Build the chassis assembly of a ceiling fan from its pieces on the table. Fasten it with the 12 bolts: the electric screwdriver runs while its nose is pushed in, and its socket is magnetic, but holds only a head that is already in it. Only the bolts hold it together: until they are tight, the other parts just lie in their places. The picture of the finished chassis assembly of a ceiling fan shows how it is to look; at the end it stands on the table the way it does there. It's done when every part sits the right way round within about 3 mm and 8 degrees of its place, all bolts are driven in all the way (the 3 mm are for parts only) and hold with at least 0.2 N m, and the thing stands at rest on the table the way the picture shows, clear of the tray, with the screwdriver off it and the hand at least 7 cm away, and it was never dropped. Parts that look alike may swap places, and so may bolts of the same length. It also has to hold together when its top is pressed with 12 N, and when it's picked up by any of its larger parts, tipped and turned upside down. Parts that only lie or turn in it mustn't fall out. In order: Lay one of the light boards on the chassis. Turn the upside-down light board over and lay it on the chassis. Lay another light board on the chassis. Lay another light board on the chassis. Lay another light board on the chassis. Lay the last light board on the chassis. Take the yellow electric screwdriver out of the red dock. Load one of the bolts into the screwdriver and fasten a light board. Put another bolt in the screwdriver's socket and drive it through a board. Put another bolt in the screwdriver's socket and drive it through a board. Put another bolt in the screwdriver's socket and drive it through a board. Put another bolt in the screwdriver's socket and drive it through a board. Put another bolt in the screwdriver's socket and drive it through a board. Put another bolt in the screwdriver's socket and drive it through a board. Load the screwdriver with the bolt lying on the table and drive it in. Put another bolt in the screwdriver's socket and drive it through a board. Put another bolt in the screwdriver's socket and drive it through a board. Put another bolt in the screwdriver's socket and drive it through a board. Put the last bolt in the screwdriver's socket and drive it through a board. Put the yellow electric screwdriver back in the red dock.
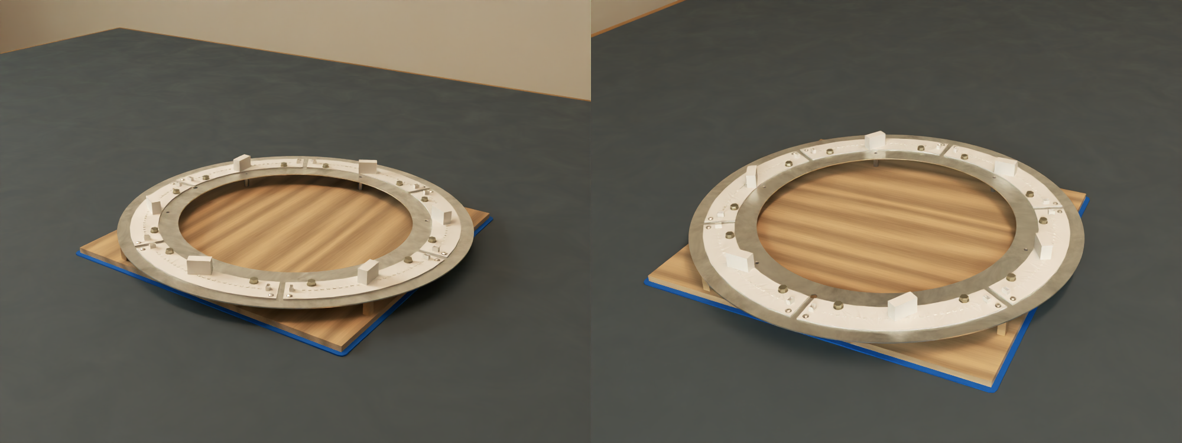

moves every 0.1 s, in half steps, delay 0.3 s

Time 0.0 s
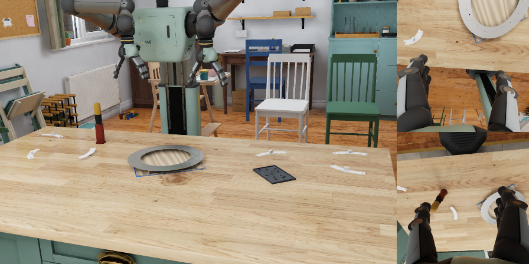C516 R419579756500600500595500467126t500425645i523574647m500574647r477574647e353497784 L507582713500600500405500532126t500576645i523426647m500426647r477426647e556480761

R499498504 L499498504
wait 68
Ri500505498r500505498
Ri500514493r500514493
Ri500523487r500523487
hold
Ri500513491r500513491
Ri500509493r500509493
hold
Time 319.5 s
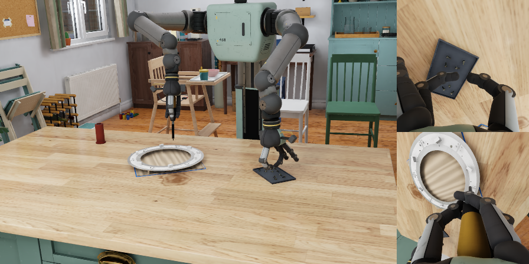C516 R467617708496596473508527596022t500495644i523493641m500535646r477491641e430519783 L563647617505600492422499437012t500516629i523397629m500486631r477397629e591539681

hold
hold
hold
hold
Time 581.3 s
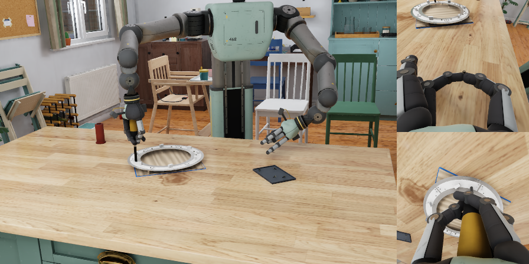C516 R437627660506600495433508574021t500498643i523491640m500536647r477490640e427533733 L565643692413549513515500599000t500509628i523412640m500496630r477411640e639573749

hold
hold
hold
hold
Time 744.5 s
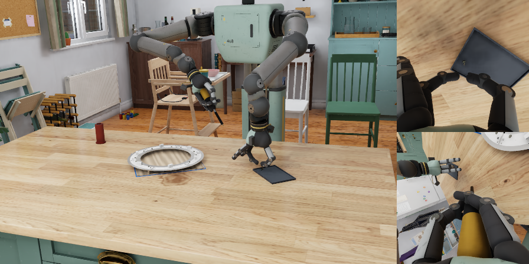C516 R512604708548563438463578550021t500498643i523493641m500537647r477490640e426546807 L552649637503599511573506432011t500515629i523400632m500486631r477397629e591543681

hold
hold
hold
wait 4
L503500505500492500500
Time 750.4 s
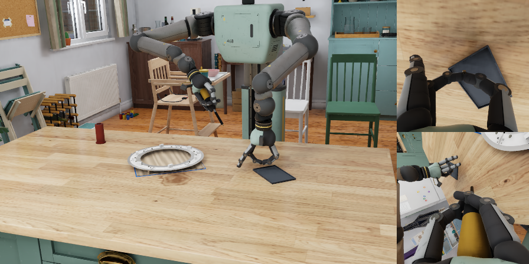C516 R512604708548563439463578551021t500498643i523493641m500537647r477490640e426545807 L554648639498599511596505473000t500509628i523416643m500495630r477419644e601545681

R412504523519514507500 L464474543511488507500e494492499
R405506525519516507500 L454480552516482508500
R401508525519516507500 L445490562520476511500e490500499
R401508525520518509500 L441498570524474512500
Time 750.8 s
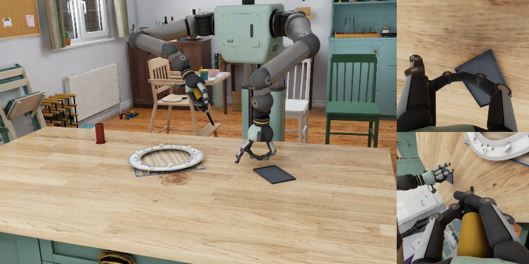C516 R499605711542569442464572560021t500498643i523493641m500537647r477490640e424541814 L550644644495599515597508477000t500509628i523416643m500495630r477421645e603543680

R403506525520518509500 L441498570526474511500
R403506525518518509500 L439500571528474511500
R403506525516518510500 L439502569529474509500
R400504526516518510500 L439502571531474508500
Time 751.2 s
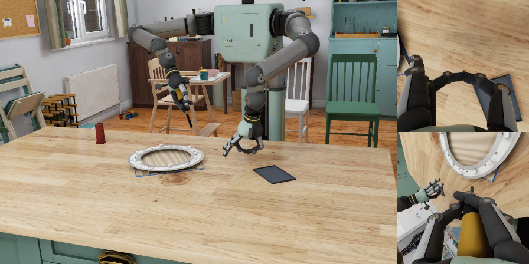C516 R475608717529581449470559575021t500498643i523493641m500537647r477490640e422536821 L536642659482594530598518500000t500509628i523416643m500495630r477422645e602545681

R400504526518520511500e498480508 L439500571531476508500
R401506525516520510500 L439500571531476508500
R401506525515520512500 L439496571532478506500
R401506525515520512500 L441492572534478504500t500496497
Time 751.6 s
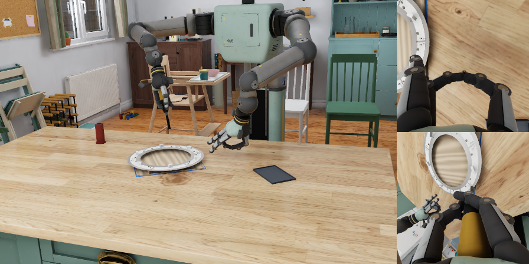C516 R452610723517588456478547585021t500498643i523493641m500537647r477490640e421532826 L522642675470584545595521523000t500509628i523416643m500495630r477422645e599553683

R403504525514520512500 L439488571534478504500
R402506527513520514500e500488492 L437490569534480504500e475534516
R404506527513520514500 L437488569534482503500
R407506524511520513500 L445490564532484502500
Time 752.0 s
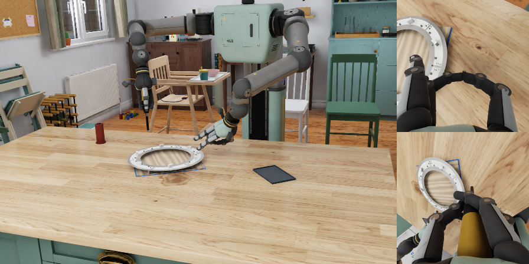C516 R433611727505593463486537592021t500498643i523493641m500537647r477490640e421530827 L510641688460572557590517541000t500509628i523416643m500495630r477422645e596562686

R416506522511518513500 L452490558529486501500
R432502518507516512500 L462496546525488500500
R454498511506512508500 L476516531516492500500
R473498508503508505500 L487530519510496501500
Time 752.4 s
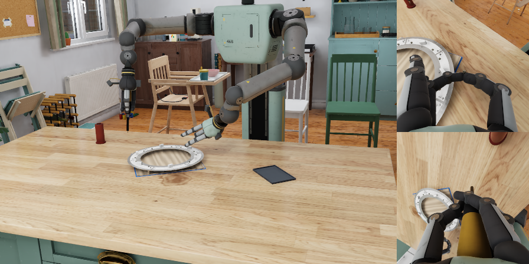C516 R409614734491596472498527596021t500498643i523493641m500537647r477490640e421529825 L495639704451555568583505556000t500509628i523416643m500495630r477422645e591569690

R491498502 L496520509
R500498502501500502500
hold
hold
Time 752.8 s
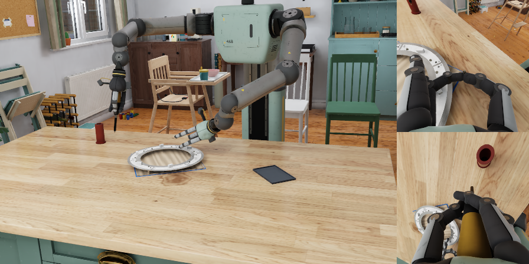C516 R402614735486596475503525597021t500498643i523493641m500537647r477490640e421529825 L491643708448549571581499559000t500509628i523416643m500495630r477422645e585573694

hold
hold
B500500506
Rt500517489 B500500517
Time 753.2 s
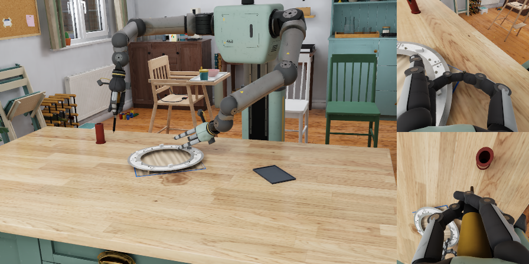C516 R402615735485596476503525597021t500498643i523493641m500537647r477490640e421529824 L491643708448549570580500559000t500509628i523416643m500495630r477422645e586573694

B500500530
R506494500 B500500542
B500500552
B500501561
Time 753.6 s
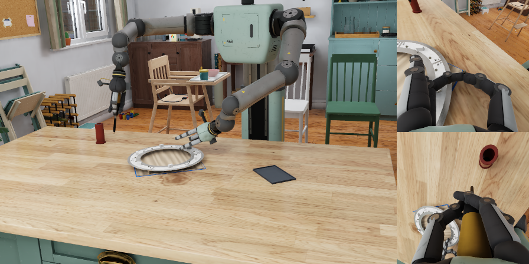C516 R406615728486596475498525597021t500498643i523493641m500537647r477490640e421529817 L495643705445549568578500563000t500509628i523416643m500495630r477422645e591573695

B500501569
B500500574
L503498503 B500500575
B500501576
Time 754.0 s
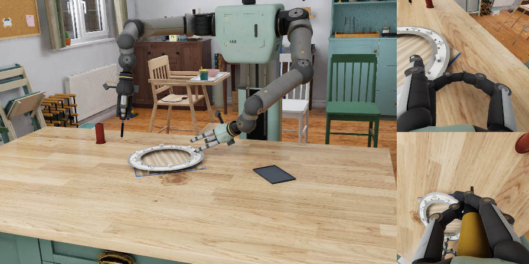C516 R424615700491596473481525595021t500498643i523493641m500537647r477490640e423529791 L517643694434549557565500576000t500509628i523416643m500495630r477421645e612573701

B500501573
B500500568
B500500563
B500500554
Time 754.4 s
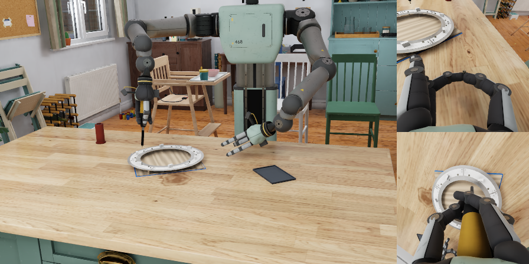C516 R449614674497596472462525589021t500498643i523493641m500537647r477490640e431529759 L541643686424549543549500587000t500509628i523416643m500495630r477422645e637573714

B500500542
B500500530
B500500518
hold
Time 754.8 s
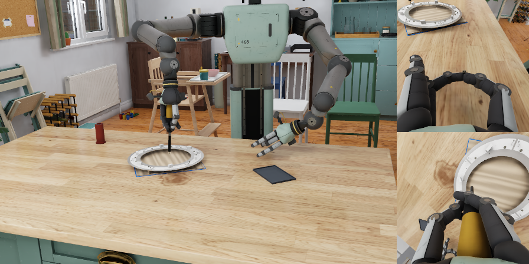C516 R478614654502596472446525581021t500498643i523493641m500537647r477490640e442529737 L566643683417549527531500595000t500509628i523416643m500495630r477422645e652573727

hold
hold
hold
hold
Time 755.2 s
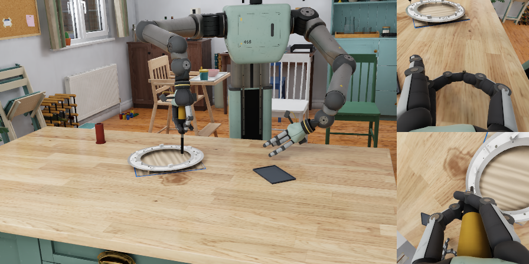C516 R483614651503596472444525579021t500498643i523493641m500537647r477490640e445529733 L570643683416549525528500596000t500509628i523416643m500495630r477422645e654573730

hold
hold
R501496502
hold
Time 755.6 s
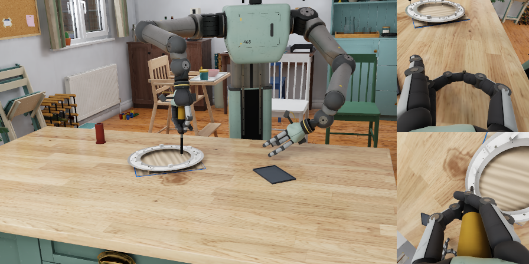C516 R483614651503596472444525579021t500498643i523493641m500537647r477490640e445529733 L570643683416549525528500596000t500509628i523416643m500496630r477422645e654573730

hold
hold
hold
hold
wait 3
